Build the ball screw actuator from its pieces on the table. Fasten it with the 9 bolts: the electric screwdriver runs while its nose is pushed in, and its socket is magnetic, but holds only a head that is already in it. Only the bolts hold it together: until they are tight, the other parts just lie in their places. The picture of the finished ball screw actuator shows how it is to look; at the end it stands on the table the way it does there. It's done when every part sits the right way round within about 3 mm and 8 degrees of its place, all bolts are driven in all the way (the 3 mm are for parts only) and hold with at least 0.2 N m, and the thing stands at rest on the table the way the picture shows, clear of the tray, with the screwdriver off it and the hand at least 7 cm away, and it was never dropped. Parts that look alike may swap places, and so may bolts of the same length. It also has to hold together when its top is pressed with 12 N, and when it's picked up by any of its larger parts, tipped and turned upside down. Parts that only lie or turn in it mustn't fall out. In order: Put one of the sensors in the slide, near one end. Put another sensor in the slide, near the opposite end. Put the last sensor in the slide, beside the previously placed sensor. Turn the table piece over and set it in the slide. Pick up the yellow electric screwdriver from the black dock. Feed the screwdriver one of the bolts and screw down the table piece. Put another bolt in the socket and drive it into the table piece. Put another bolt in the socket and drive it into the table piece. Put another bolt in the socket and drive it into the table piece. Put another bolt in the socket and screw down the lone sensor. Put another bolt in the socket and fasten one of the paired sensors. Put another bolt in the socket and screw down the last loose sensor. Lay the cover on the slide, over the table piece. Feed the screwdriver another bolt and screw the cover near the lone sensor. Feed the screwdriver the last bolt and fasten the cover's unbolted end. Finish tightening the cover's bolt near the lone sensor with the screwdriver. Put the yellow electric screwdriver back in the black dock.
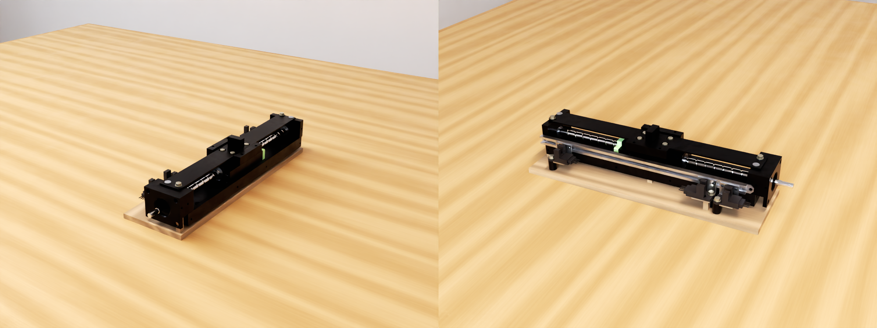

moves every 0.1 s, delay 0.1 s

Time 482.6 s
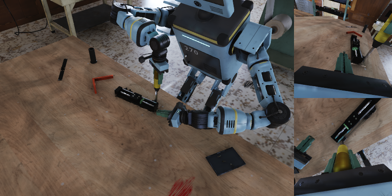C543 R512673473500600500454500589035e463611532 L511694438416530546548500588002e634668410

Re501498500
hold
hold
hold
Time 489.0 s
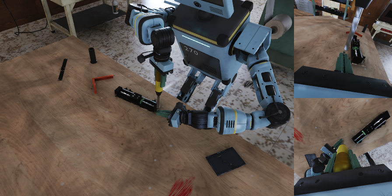C543 R512649438500600500450500586035e485604510 L511694438417530546548500588002e634668410

R500503500
R500502500
hold
hold
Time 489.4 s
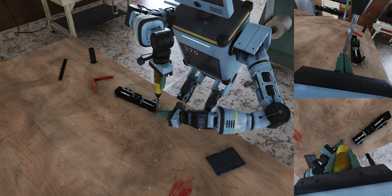C543 R512651438500600500450500586035e485605510 L511694438417530546548500588002e634668410

R501499500
hold
R501499501
hold
hold
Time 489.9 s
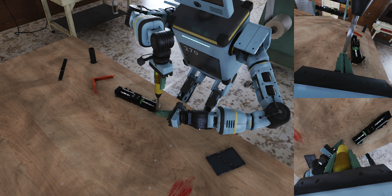C543 R512651438499600500450500587035e485605510 L511694438417530546548500588002e634668410

R499499500
hold
R499499501500502499500
R500499501500506500500
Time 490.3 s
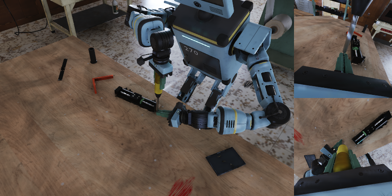C543 R512651438500600500450500587035e484605510 L511694438417530546548500588002e634668410

R501500500500509500500
R501500500501510500500
R501499500501511500500
R501498500500511500500
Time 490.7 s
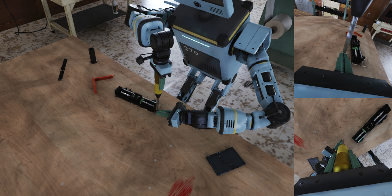C543 R512652438500600500463500593035e484605510 L511694438417530546548500587002e634668410

R501499500500505500500
R501499500500496500500
R500500500500492499500
R500500500500492499500e500498501
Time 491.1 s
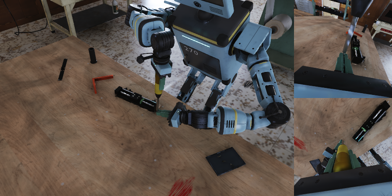C543 R512652438499600500465500594035e485604510 L511694438417530546548500588002e634668410

R500500500500494499500
hold
R500500500
hold
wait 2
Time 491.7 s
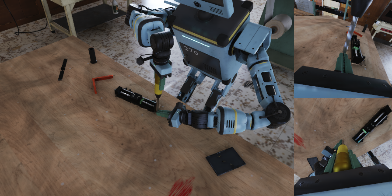C543 R512652438500600500459500591035e485604510 L511694438417531546548500588002e634668410

hold
R501500500500500500500
hold
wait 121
L500500500500500500514
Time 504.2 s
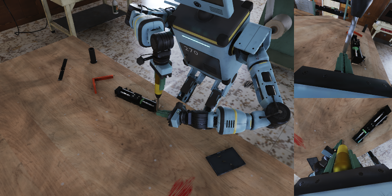C543 R512652438500600500459500591035e485604510 L511694438417531546548500588002e634668410

L500500500500500500509
hold
hold
L504501499500501500500
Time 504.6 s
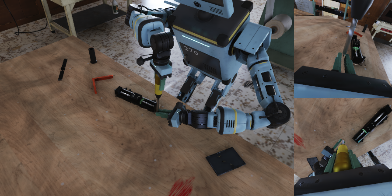C543 R512653438500600500458500591035e485604510 L511694438417531546548500588011e634668410

L512503495499503499500
R498497502 L520506490497508495500
R495493507 L528507487493519490500
R490492514 L533507485489528487500e489480491
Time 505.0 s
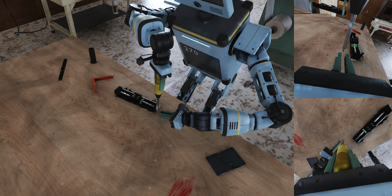C543 R512652438500600500458500591035e484604510 L516695435421534550554500584011e636667410

R483497524 L536508482486532486500
R476501533500499500500 L537509479483533487500
R472502537 L537509478481533488500
R471501538 L537507476480533491500
